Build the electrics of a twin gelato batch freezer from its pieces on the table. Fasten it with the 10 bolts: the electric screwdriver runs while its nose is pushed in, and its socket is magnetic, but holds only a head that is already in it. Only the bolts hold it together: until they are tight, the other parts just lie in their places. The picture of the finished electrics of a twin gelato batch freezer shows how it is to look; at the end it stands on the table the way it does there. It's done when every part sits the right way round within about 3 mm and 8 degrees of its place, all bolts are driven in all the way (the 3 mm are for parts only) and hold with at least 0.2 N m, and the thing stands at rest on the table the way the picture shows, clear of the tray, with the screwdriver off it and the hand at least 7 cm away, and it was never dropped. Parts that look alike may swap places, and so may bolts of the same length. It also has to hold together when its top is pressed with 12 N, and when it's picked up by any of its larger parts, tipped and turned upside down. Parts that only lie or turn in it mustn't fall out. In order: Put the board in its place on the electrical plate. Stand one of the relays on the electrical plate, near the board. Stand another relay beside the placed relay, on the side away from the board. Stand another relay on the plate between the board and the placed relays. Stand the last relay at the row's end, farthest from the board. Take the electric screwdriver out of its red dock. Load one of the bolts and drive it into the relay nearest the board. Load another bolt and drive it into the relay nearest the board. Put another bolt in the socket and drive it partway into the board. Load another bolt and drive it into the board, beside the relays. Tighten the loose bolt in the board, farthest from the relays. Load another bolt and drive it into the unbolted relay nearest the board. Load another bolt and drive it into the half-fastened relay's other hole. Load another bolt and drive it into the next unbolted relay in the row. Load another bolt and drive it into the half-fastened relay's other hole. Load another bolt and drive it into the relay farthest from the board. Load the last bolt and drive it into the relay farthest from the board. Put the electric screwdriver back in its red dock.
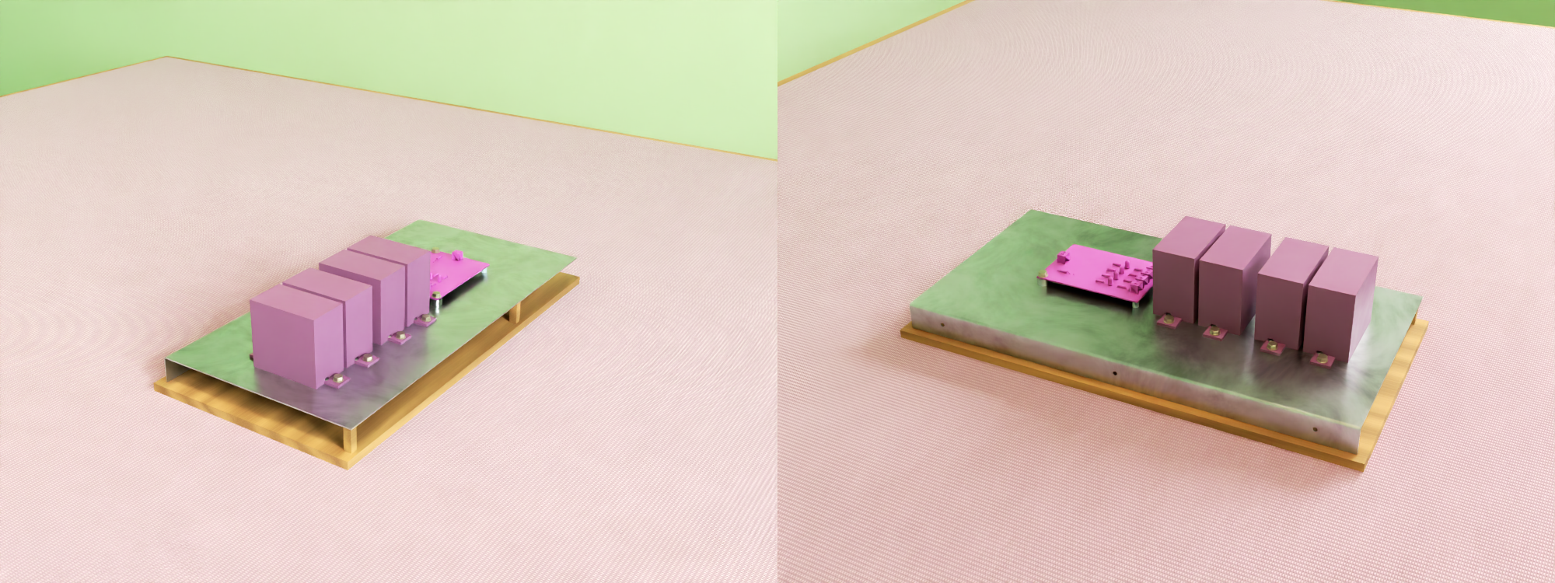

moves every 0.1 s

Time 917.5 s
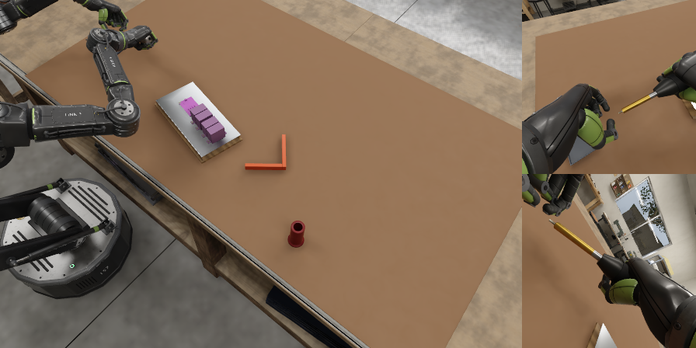C557 R395745537548586515540463584000t535563603i520536570m505535570r491531564l478531560e392723438 L359746559521584450434475429008t517470607i518438608m507456571r490459562l479460556e261726553

R526489473494501494500 Lt500508500i499492499m500500502r500500502
R531488469492502493500e511485475 Lt500503500r500500502l500500502
R533488466491502492500r499510490 Lr500500502l500501501
R534487465490502491500 Lr500501502l500501502
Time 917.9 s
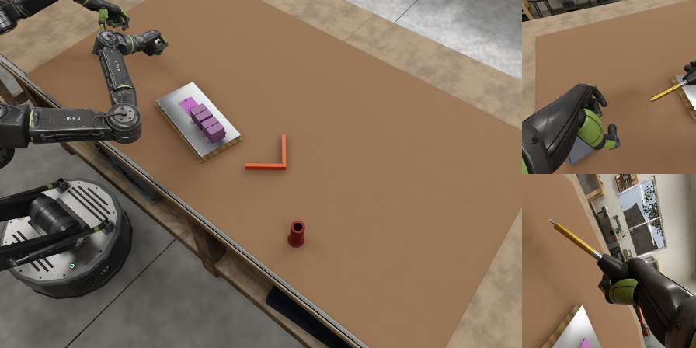C557 R408741525557582506538467586000t535563603i520536570m505535570r491531564l478531560e397718427 L359746559521584451434475429024t517480607i516426607m507456574r490459565l479460558e261726553

R533487465490502491500 Ll500501501
R533487466490502491500
R533487466490503491500e504487475
R533487466490503491500
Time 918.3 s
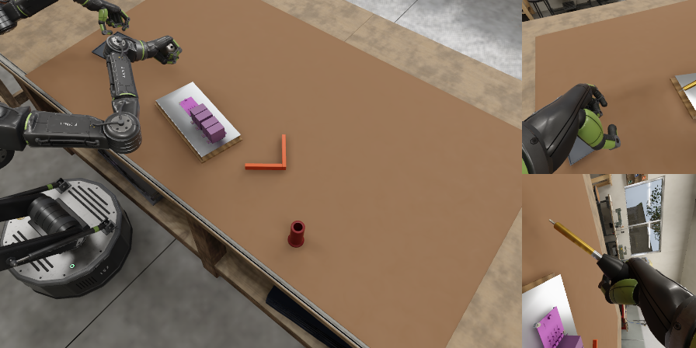C557 R425736508569571491537476590000t535563603i520536570m505535570r491531564l478531560e399713416 L359746559521584451434475429025t517480607i516426607m507456574r490460566l479461560e261726553

R532487466490503491500
R532487466490502491500
R532488466490502490500r498510490
R533490465489503490500
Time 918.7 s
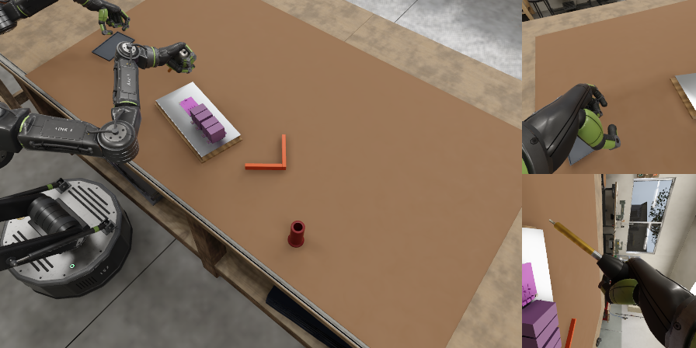C557 R441731493578558478537484592000t535563603i520536570m505535570r491531564l478531560e399709405 L359746559521584451434475429025t517480607i516426607m507456574r490460566l479461560e261725552

R534491465489503490500e498492479
R534489465489503489500
R534489466489502489500
R533490466488502489500
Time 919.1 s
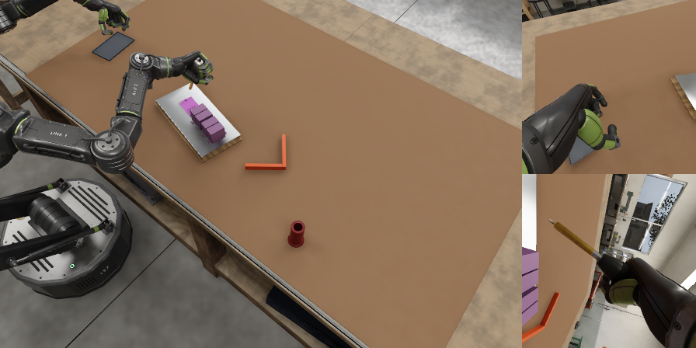C557 R456727477585540467539494592000t535563603i520536570m505535570r491531564l478531560e398707396 L359746559521584451434475429025t517480607i516426607m507456574r490460566l479461560e261725552

R533491466488503489500
R532493466489503489500
R530496468489502489500
R526501471490502490500r499510490
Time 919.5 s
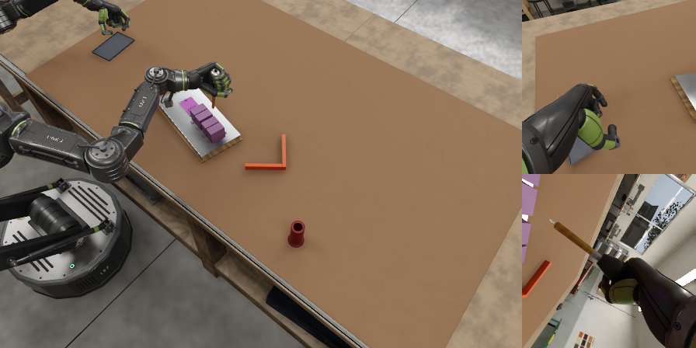C557 R471724463589518458542503591000t535563603i520536570m505535570r491531564l478531560e396706389 L359746559521584451434475429025t517480607i516426607m507456574r490460566l479461560e261725552

R517508479492502493500
R507514487495501495500
R499518495497500497500m500508489
R495518498498501499500
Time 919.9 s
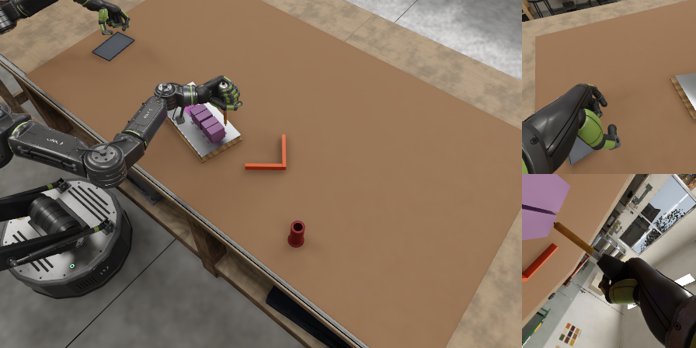C557 R477728456589506455544507589000t535563603i520536570m505535570r491531564l478531560e395708387 L359746559521584451434475429025t517480607i516426607m507456574r490460566l479461560e261725552

R494513500
R496507500500500500500e501500502
R497502500
hold
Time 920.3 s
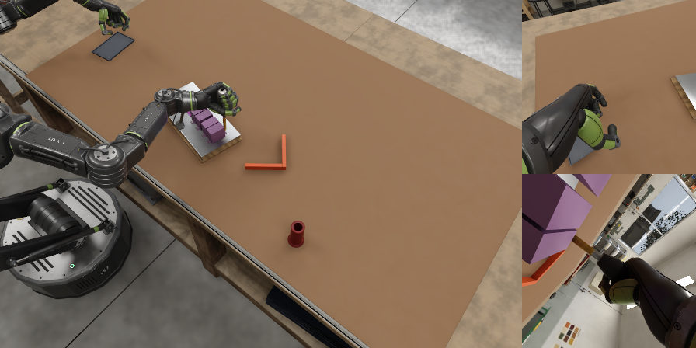C557 R475734456589505455545508589000t535563603i520536570m506535570r491531564l478531560e396709388 L359746559521584451434475429025t517480607i516426607m507456574r490460566l479461560e261726553

hold
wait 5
Rm500508488
hold
hold
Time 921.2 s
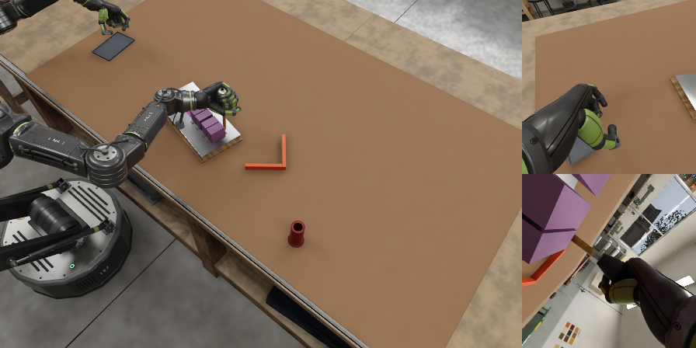C557 R475734456589505455545508589000t535563603i520536570m506535570r491531564l478531560e396709388 L359746559521584451434475429025t517480607i516426607m507456574r490460566l479461560e261726553

hold
hold
hold
hold
Rr500510490
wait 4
Rr499510489
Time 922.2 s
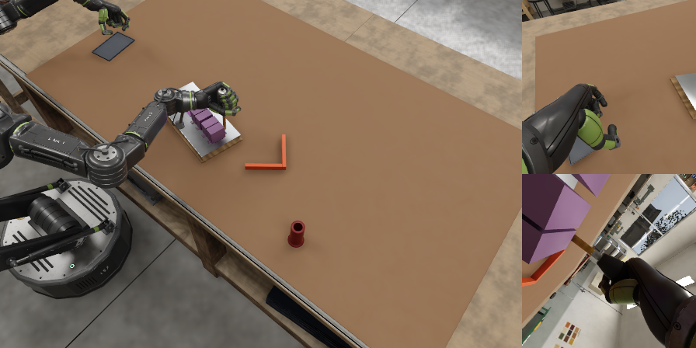C557 R475734456589505455545508589000t535563603i520536570m506535570r491531564l478531560e396709388 L359746559521584451434475429025t517480607i516426607m507456574r490460566l479461560e261726553

hold
hold
Rr498510490
hold
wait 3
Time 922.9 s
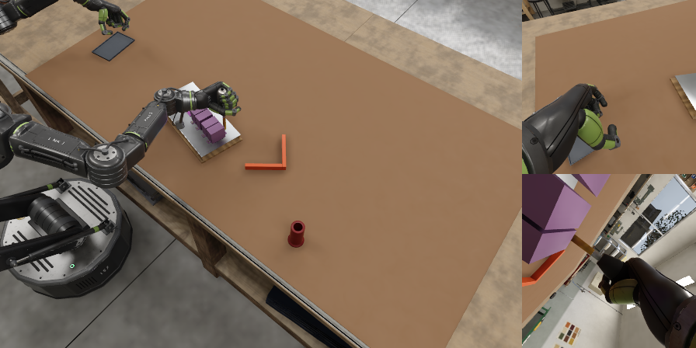C557 R475734456589505455545508589000t535563603i520536570m506535570r491531564l478531560e396709388 L359746559521584451434475429025t517480607i516426607m507456574r490460566l479461560e261726553

hold
Rm499508488
Rr499510490
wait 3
Rm500508488
hold
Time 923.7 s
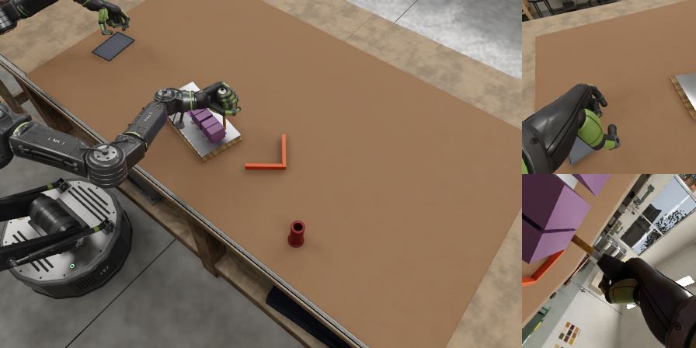C557 R475734456589505455545508589000t535563603i520536570m505535570r491531564l478531560e396709388 L359746559521584451434475429025t517480607i516426607m507456574r490460566l479461560e261726553

hold
hold
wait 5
R499499499
hold
